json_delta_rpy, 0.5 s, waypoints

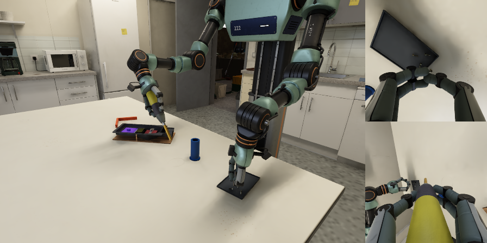R 586 -72 988, 1 64 -77, 0 -77 -64, 28, tips 0 -24 145, 12 21 146, -12 22 146. L 510 254 811, 1 -14 -99, 70 71 -10, 0, tips 0 4 129, 12 -3 130, -12 -2 129. Base. Camera 984 568 1221, -59 -73 -35, -78 63 0

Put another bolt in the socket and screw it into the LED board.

{"right": {"position": {"x": -0.2, "y": -0.3, "z": 1.2}, "grip": 0.11, "thumb": {"thumb_x": 0.0, "thumb_y": 22.2, "thumb_z": -8.2}, "index": {"index_x": 0.0, "index_y": -20.6, "index_z": -8.5}, "middle": {"middle_x": 0.0, "middle_y": -17.7, "middle_z": -6.6}}, "left": {"position": {"x": 11.7, "y": -41.6, "z": 0.3}, "rotation": {"roll": -7.5, "pitch": 6.1, "yaw": 32.6}, "thumb": {"thumb_x": 0.0, "thumb_y": -4.0, "thumb_z": -3.0}, "index": {"index_x": 0.0, "index_y": 3.9, "index_z": -2.4}, "middle": {"middle_x": 0.0, "middle_y": 3.3, "middle_z": -1.3}}, "base": {"forward": 0.0, "left": 0.1, "turn_left": 0.0}}
